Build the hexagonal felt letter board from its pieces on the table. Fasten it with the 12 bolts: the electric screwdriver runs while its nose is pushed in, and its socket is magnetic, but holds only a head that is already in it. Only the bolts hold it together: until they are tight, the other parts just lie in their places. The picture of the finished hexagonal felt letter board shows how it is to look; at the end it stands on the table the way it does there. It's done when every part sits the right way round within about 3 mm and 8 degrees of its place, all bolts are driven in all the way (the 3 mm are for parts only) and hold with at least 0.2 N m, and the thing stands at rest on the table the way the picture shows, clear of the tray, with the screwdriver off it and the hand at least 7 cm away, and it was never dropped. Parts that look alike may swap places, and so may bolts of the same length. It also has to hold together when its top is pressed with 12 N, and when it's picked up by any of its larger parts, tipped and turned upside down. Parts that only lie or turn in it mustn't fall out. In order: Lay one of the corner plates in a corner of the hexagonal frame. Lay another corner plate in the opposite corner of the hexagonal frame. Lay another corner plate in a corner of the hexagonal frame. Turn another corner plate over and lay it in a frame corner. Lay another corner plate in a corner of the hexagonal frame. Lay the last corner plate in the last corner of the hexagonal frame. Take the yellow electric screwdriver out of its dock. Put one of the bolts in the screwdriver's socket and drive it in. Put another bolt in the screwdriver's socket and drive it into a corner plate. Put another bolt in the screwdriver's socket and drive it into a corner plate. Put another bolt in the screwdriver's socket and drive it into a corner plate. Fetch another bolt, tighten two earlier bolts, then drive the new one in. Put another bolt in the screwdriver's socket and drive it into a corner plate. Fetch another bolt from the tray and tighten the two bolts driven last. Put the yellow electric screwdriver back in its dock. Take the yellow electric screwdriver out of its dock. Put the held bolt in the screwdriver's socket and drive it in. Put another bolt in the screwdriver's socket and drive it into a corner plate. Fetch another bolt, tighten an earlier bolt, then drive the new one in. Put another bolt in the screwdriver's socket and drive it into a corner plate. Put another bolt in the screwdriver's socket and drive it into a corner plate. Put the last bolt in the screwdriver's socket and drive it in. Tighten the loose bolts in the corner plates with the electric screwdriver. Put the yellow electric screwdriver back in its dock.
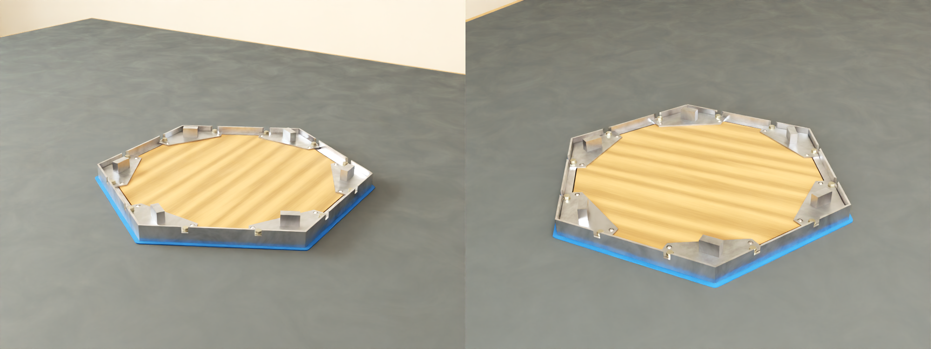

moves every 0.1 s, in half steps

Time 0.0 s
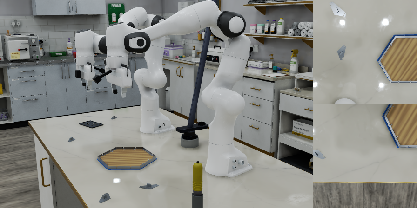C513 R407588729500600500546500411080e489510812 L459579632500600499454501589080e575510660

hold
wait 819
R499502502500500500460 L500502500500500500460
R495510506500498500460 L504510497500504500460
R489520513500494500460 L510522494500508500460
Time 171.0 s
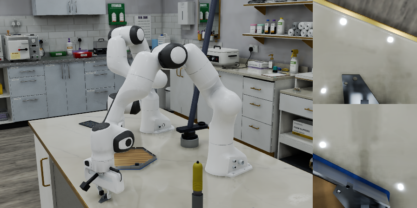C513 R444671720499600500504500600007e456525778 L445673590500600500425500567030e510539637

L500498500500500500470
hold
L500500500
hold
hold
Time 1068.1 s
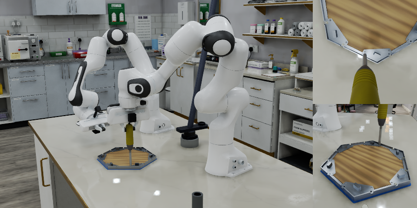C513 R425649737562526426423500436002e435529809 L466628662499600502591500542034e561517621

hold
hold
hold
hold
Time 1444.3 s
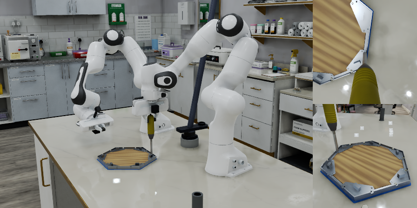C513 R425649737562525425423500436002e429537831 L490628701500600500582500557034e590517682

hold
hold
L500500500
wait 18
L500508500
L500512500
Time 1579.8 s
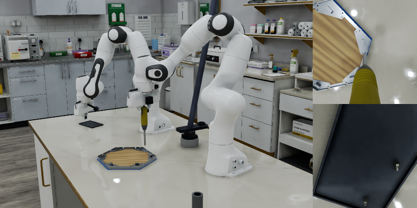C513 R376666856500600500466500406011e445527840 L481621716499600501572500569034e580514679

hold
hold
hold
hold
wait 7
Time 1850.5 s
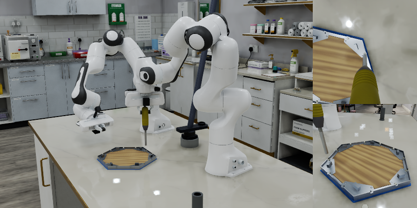C513 R425649737562526426423500436002e429539834 L483621716499600504598500519034e551515634

R500494500497500496500 L489492504500494500500
R500490500496500496500e498506513 L478488509500490500500
R500488500494500495500 L462478514500482500500
R501486498493500496500 L445468521499474502500
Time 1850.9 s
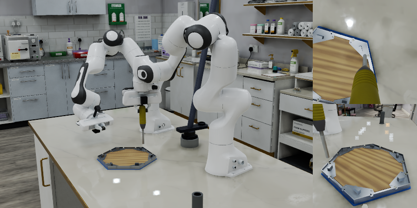C513 R425647737562522425423500436002e428539836 L478619717499600504596500528034e550514638

R501488498495500497500 L428462527499468502500
R501490498496500496500 L419460531500464500500
L418458530500462500500
L417454532498462504500e543506669
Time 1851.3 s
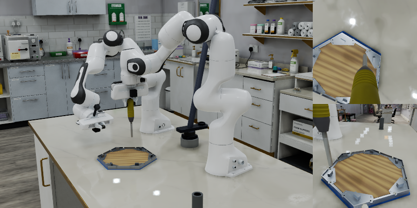C513 R425645736563518424423500436002e428540837 L461611723500600503585499552034e551512658

L414452533498462504500
L415456536498462504500
L413458530501462503500
L418458530501462503500
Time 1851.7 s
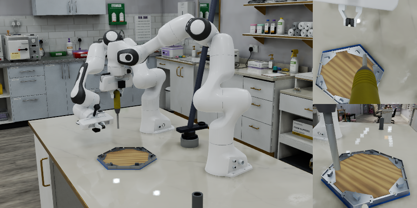C513 R425645736563518424423500436002e428540837 L443601731498600502566500575034e554520691

L421462528499464502500
L428468524499468502500
L442480518502474501500
L458488512502482501500
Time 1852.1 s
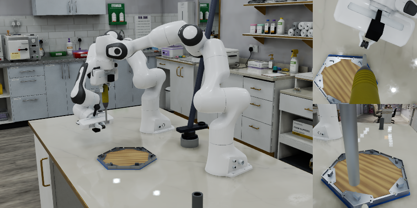C513 R425646736563518424423500436002e428540837 L428594736497600501546501589034e544530702

L477496506502490501500
L490502502
L496500498499498502500
hold
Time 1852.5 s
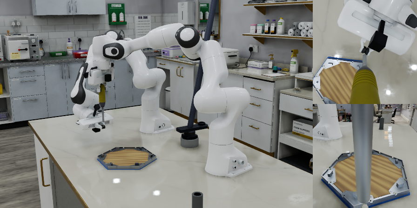C513 R425646736563518424423500436002e428540837 L425595737497600501542501591034e542533703

hold
L500498500
hold
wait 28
L500502500
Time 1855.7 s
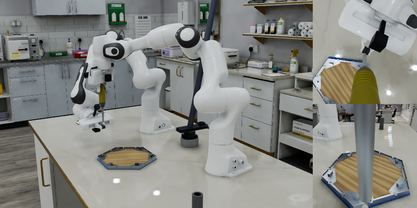C513 R425646736563518424423500436002e428540837 L425595737496600501541501591034e542533704

L502508501
L502510501
L502508501
R499498502 L500506500
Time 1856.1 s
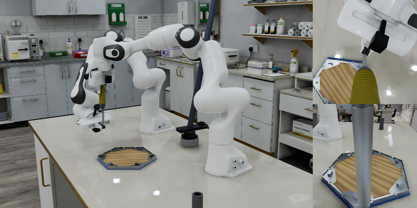C513 R425645736563518424423500436002e428540837 L425597737496600501542501591034e542533704

L500504500
R500500500 L500502500
L500502500
hold
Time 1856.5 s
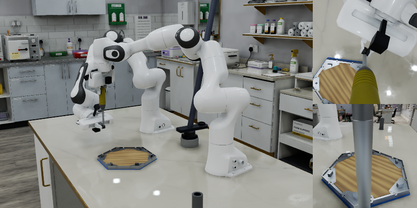C513 R425645736563518424423500436002e428540837 L425598737496600501542501591034e542533704

hold
L500498500
hold
L501500498
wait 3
L500500500
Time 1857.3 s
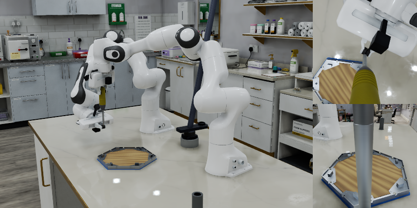C513 R425645736563518424423500436002e428540837 L425598737496600501542501591034e542533704

L500502500501500498500
hold
L500500500
hold
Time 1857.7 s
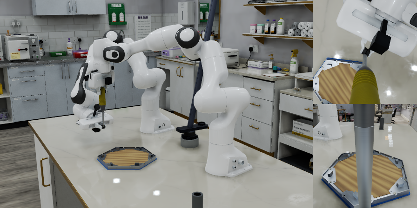C513 R425645736563518424423500436002e428540837 L425599737496600501542501591034e542533704

hold
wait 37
R500500500500500500514
R500500500500500500508
hold
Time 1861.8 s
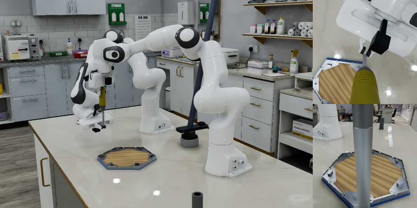C513 R425646736563518424423500436016e428540837 L425599737497600501542500591034e542533704

hold
hold
hold
hold
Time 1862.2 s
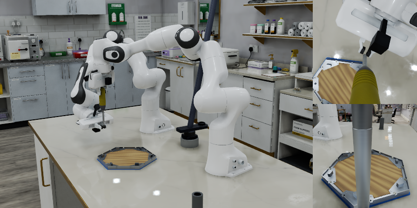C513 R425645736563518424423500436010e428540837 L425599737497600501542500591034e542533704

hold
hold
hold
hold
R496500503 L500494500
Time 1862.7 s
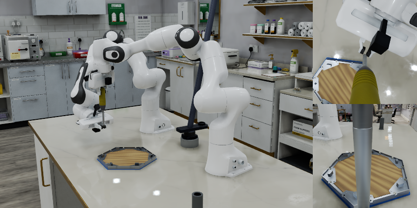C513 R425646736563518424423500436010e428540837 L425599737497600501542500591034e542533704

R494502508 L500492500
R487504521501500503500 L505490498
R484506532503500508491 L514494494e513484488
R480510553505498516500 L529508488
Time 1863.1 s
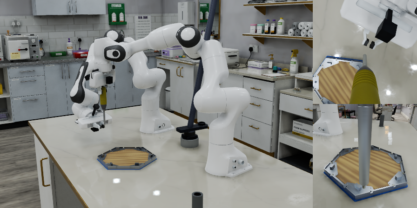C513 R422647742562522425423497436008e430539838 L427598736496600501542500591034e543532703

R480514571508496524500 L542524479
R480514589512494533500 L556542472
R484516599516492539500e562444488 L565552468
R485518602517490542500 L570560468500500500500
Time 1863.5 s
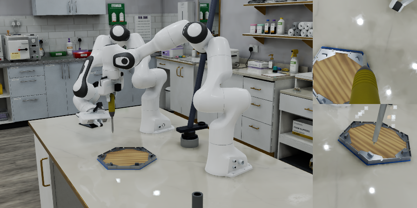C513 R418650762557544430429484432000e440529837 L440608730496600502542500591034e552525699

R485518602517486542500 L567560469
R482518603520484541500 L555554471
R481518605520484539500 L541544480
R484518604520484539500 L526530488
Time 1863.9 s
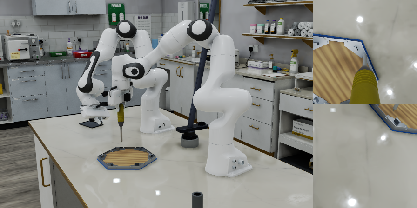C513 R414654784546568443443474422000e452520831 L451620725496600502542500591034e558521695

R484516604521482538500 L512518495
R481516605523480539500 L503508499
R481516605524480537500
R481516605525478535500
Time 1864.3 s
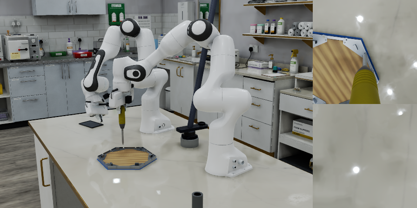C513 R410658807532587462463474411000e460515825 L451621725497600502542500591034e558521695

R479516604526478533500
R481516605528478534500
R480516606529476532500e506502523
R482516603528476530500
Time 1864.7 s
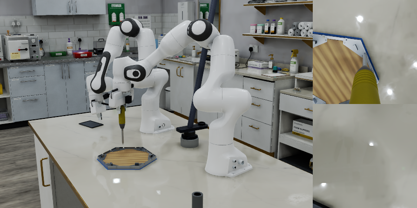C513 R406661830514598484485486402000e462515827 L451621725497600502542500591034e558521695

R483518597527480527500
R486520576522484522500
R491522554517486515500 L500498500
R494520530511492510500
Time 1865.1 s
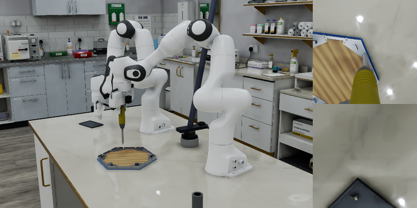C513 R403665845502600499499499400000e459518835 L451621725496600502542500591034e558521695

R497514514
R500508504
hold
hold
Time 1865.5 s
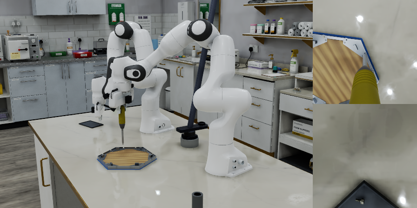C513 R403667846500600500499500400000e457519837 L451621725497600502542500591034e558521695

hold
hold
hold
hold
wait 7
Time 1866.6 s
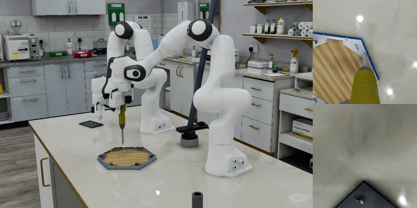C513 R403667846500600500499500400000e457519836 L451621725497600502542500591034e558521695

hold
hold
hold
hold
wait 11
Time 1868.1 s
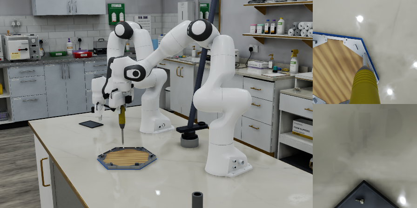C513 R403667846500600500499500400000e457519836 L451621725497600502542500591034e558521695

hold
hold
hold
hold
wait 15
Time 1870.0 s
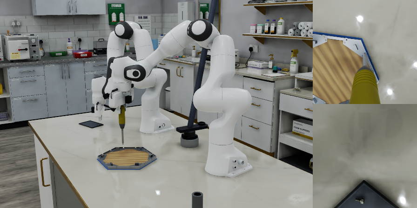C513 R403667846500600500499500400000e457519836 L451621725497600502542500591034e558521695

hold
hold
hold
hold
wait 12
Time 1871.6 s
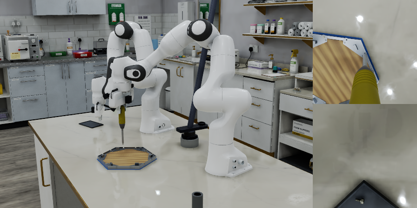C513 R403667846500600500499500400000e457519836 L451621725497600502542500591034e558521695

hold
hold
hold
hold
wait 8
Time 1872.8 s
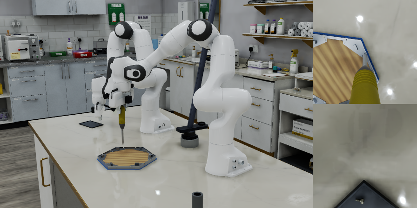C513 R403667846500600500499500400000e457519836 L451621725497600502542500591034e558521695

hold
hold
hold
hold
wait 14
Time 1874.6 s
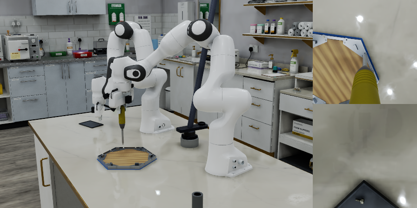C513 R403667846500600500499500400000e457519836 L451621725497600502542500591034e558521695

hold
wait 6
R500502500 L500500500
R498508499 L501504498
R498516499 L503510499
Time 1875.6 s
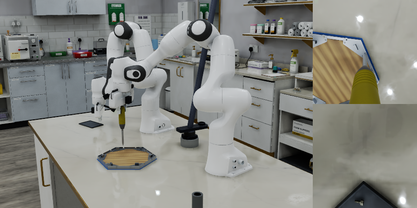C513 R403668846500600500499500400000e456520837 L451622724497600502542500591034e558522695

R499522502 L503514499
R502524501 L500516500
R502518501 L498512499
R500510500 L500508500
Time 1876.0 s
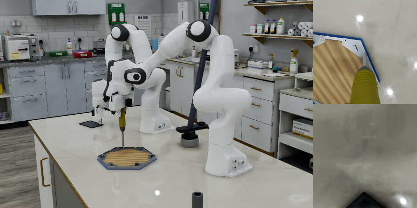C513 R403672846500600500499500400000e451523839 L452626725497600502542500591034e557523697

R498504499 L500504500
R498504499
R497502501 L500500500
R496502500 L500500500
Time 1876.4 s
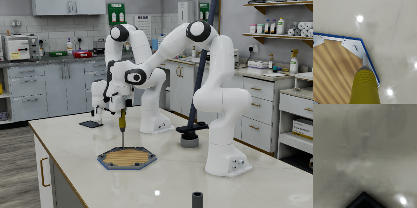C513 R403672846500600500499500400000e450523839 L452626725497600502542500591034e557523697

R493502501 L500500500e496498496
R491502500 L500500500
R491502500 L500500500
R491502500 L500502500
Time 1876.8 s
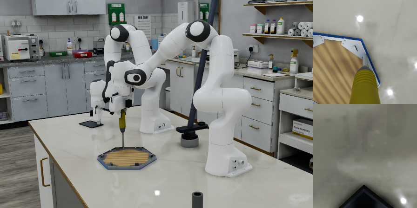C513 R401672846500600500499500400000e449524839 L452627724497600502542500591034e556523697

R489502499
R489502499 L500500500
R491502500 L502500501
R491502500 L502502501
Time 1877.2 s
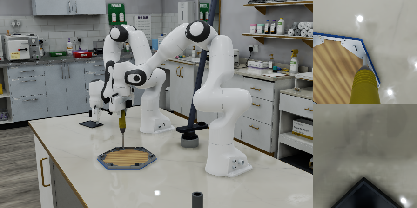C513 R398672846500600500499500400000e449524839 L452627724497600502542500591034e556523697

R493502501 L500500500
R496500500
R498498499
R500492500
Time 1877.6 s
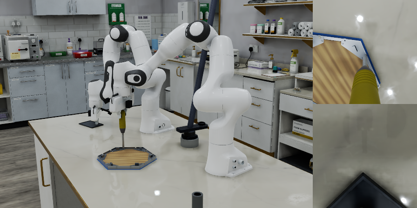C513 R398672846500600500499500400000e449524839 L452628724497600502542500591034e556523697

R499482502
R500474500
R500472500
R502472501
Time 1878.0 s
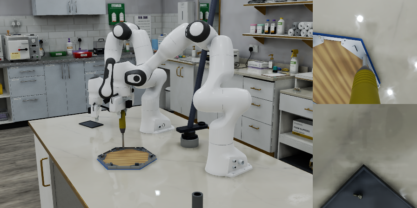C513 R398667846500600500499500400000e453521838 L452628724497600502542500591034e556523697

R500478500
R500486500
R500494500
hold
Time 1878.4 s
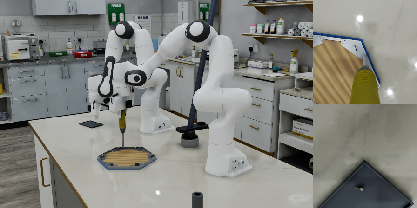C513 R398664846500600500499500400000e457519836 L452628724497600502542500591034e556523697

hold
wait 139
R500500500500504500514 L500500500
R500500500500512500511 L500504500
R500502500500526500500 L500508500
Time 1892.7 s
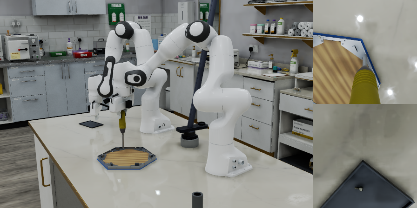C513 R398664846500600500492500400007e456519836 L452628724497600501542500591034e556523697

R500502500500544500500 L500510500
R502504501500560500500 L500510500
R502504501500574500500e494502495
R503504499500582500500
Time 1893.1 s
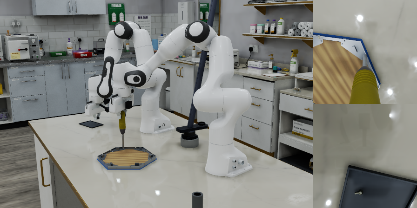C513 R398665846500600500445500417011e455519834 L452629725497600501542500591034e556524698

R503504499500584500500
R502504501501584498500
R502504501501582498500
R502504501500578500500 L503508499
